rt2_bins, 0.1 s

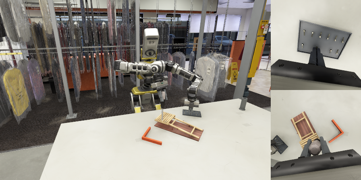R 585 -75 232, 35 17 -92, 42 -91 -1, 27. L 463 227 15, 0 0 -100, 52 86 0, 2. Base. Camera 1436 -471 630, -92 22 -34, 24 97 -2

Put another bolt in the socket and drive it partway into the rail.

0 128 128 127 128 128 128 254 128 128 128 128 128 128 248 128 128 128
